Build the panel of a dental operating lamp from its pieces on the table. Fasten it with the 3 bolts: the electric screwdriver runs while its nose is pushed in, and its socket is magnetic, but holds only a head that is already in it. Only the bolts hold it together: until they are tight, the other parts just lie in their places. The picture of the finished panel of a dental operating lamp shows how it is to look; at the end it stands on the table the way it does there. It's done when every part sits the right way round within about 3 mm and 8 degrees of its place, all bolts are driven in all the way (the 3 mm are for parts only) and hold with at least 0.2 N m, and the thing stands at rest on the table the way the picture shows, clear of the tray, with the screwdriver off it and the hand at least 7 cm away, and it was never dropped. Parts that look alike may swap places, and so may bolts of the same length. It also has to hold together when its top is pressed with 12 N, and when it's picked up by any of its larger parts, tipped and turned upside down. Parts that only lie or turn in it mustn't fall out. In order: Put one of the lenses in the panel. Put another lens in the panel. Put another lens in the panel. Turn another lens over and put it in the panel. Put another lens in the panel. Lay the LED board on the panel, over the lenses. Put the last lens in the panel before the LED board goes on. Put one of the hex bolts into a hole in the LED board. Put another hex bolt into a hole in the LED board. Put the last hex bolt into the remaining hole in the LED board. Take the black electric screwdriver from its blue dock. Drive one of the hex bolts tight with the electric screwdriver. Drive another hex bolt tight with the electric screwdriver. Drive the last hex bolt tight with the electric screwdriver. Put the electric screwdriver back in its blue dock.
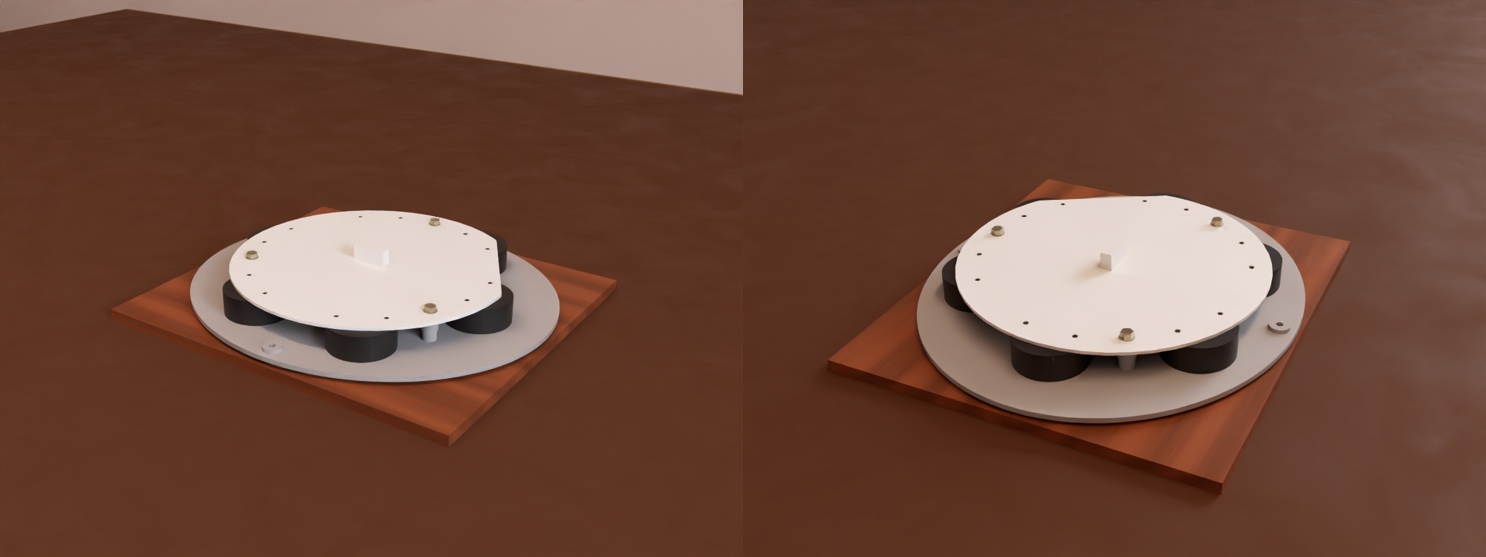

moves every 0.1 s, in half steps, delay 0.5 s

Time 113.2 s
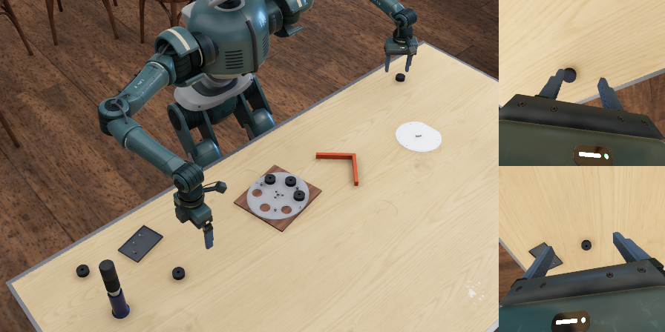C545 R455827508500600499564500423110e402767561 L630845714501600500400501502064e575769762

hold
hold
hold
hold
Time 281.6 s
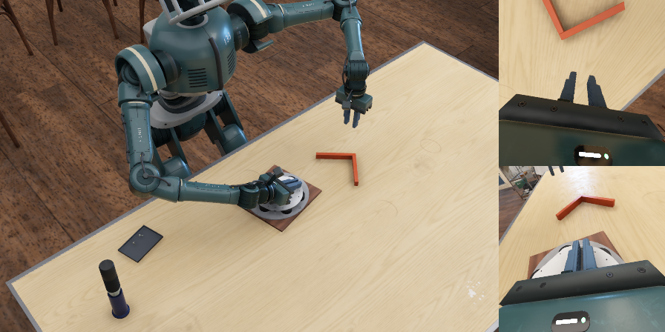C545 R529850576571539559564498423006e418809542 L575838630501600500422501563022e571771704

hold
hold
hold
hold
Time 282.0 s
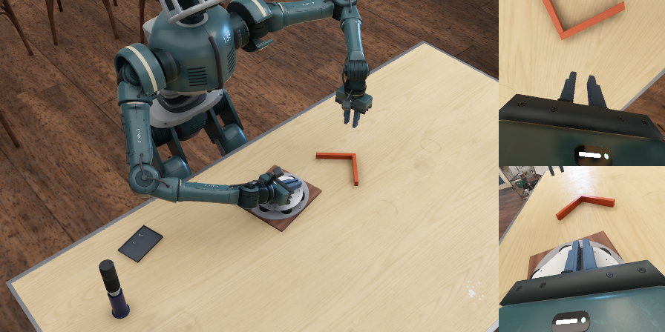C545 R529850576571539559564498424006e417813544 L575838630501600500422501563022e571770704

hold
hold
hold
hold
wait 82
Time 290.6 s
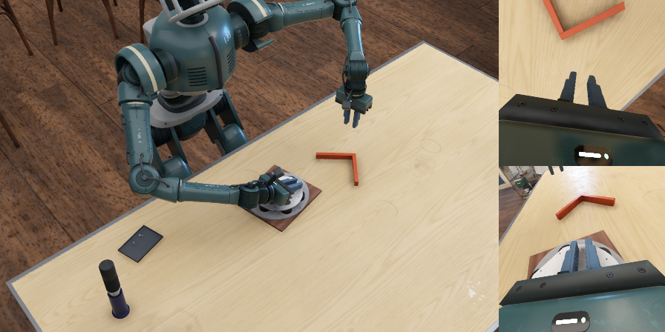C545 R529851576571539559564499423014e417813544 L575838630501600500422501563022e571770704

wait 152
R502500500
R502494500
R500486500
R500472500
R500460498
R494454497498500498500
R485456494492498499500
R466466488484494500500
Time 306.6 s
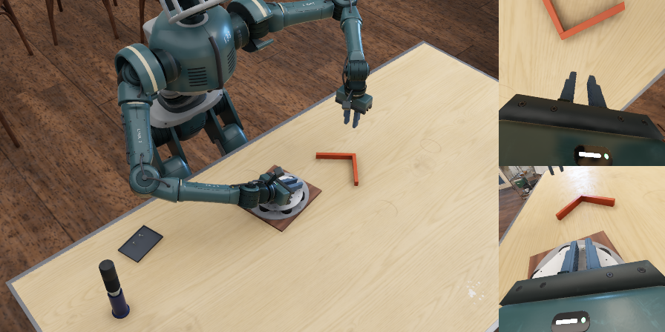C545 R529850576571539559564499424014e418812544 L575838630501600500422501563022e571770704

R446476480476490499500
R425492472468486497500
R412504465462484498512
R408510466460482500500
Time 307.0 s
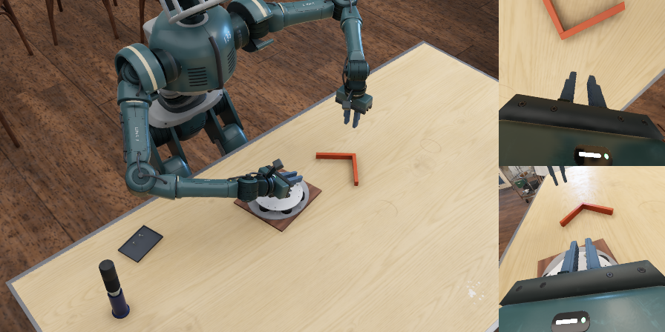C545 R528842575571540558564497423014e416808541 L575838630501600500422501563022e571770704

R408510464458478501500
R405510462458476501500e430458502
R403510460460476502500
R401508460462474502500
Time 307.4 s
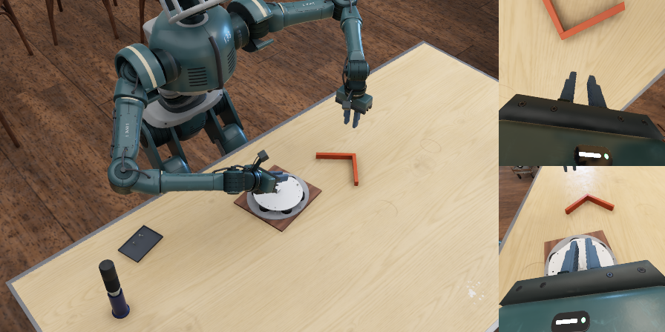C545 R515838570567551554570481431015e406800537 L575838630501600500422501563022e571770704

R401510462462472504500
R403508460462472506500
R405508460464470506500
R405508460466470506500
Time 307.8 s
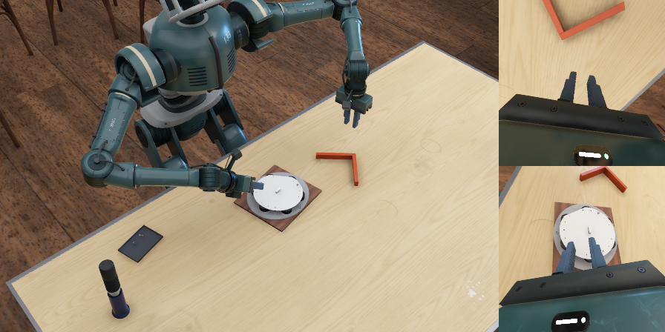C545 R494839562559567545579462452026e390791536 L575838630501600500422501563022e571770704

R401510460465468508500
R403508460467468510500
R403508460469468511500
R403508460469466511500
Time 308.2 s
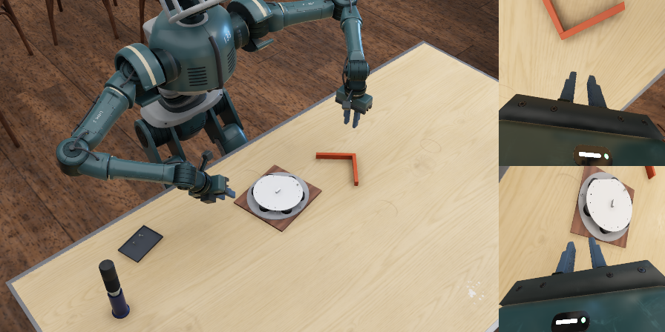C545 R475841555550579536587455477026e375784540 L575838630501600500422501563022e571770704

R403508460471466513500
R403506462473466515500
R405504462473464515500
R405504458473464515500
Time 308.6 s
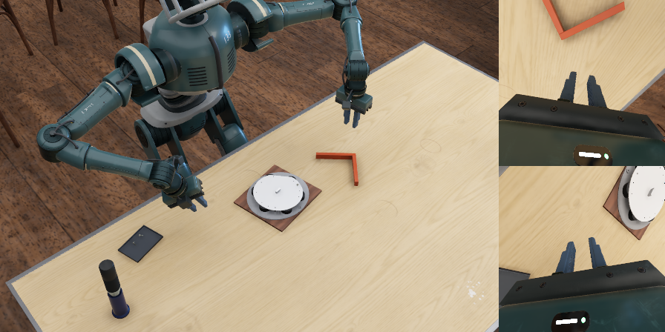C545 R451843545537590523590459514026e362777547 L575838630501600500422501563022e571770704

R407506460478464516500e470484537
R416512465480468518500
R426518470484472516500
R445524478489480511500
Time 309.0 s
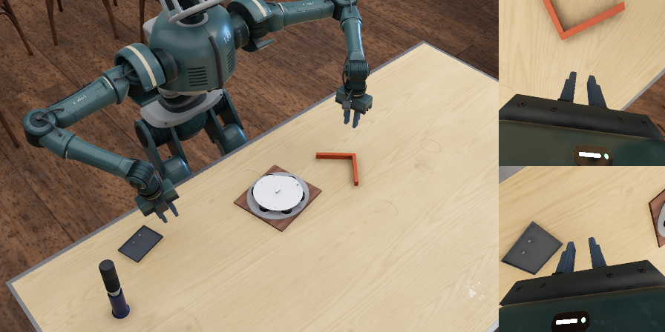C545 R433844537525596512587472541026e352771555 L575838630501600500422501563022e571770704

R464530486493488507500
R485528494
R496520496498498502500
R500512500
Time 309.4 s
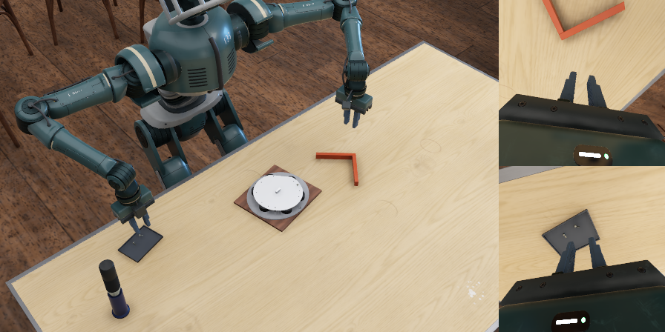C545 R413846529511599500575492566026e345767564 L575838630501600500422501563022e571770704

R500504500
hold
hold
hold
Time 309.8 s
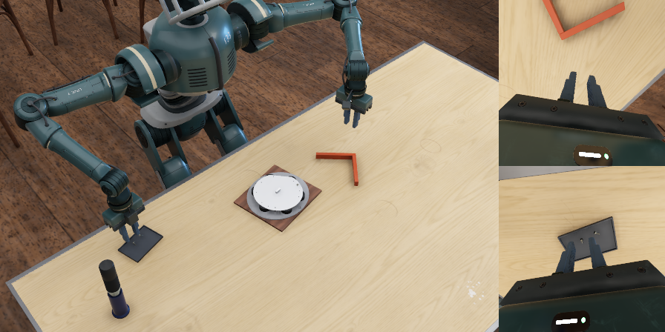C545 R404852525506600495567500574026e344765565 L575838630501600500422501563022e571770704

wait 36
R500500500500500500485
R498504500500502504500
R498510500503504512500
R498516500506506517500
R500518500504506518500
R500518500503504512500
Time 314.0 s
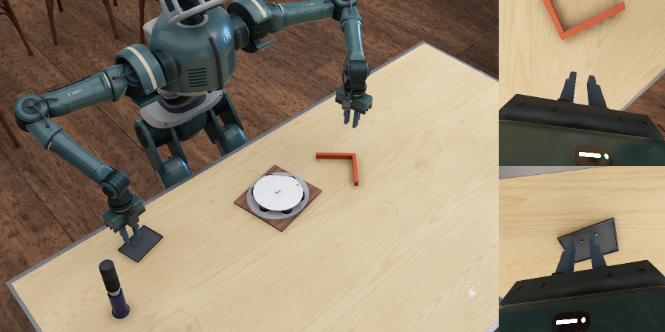C545 R404853525506600494567500574026e345766565 L575838630501600500422501563022e571770704

R500514500501502506500
R498510502
R500508502
hold
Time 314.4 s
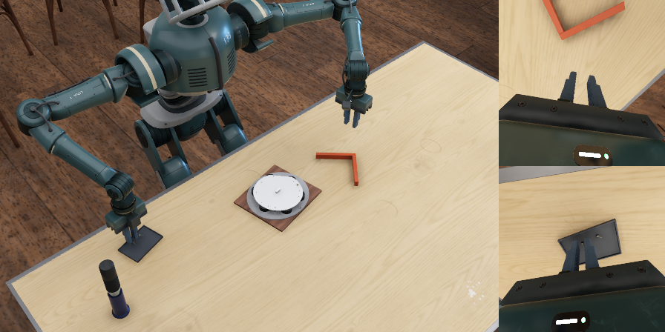C545 R404855525498600497569504572011e347768561 L575838630501600500422501563022e571770704

hold
R500502500502500500489
hold
hold
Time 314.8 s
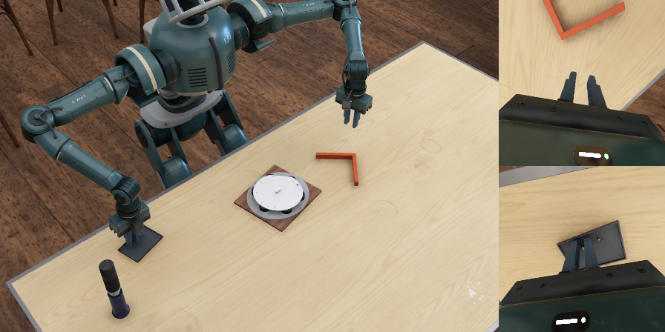C545 R404858525492600498570507571011e349770558 L575838630501600500422501563022e571770704

hold
hold
hold
hold
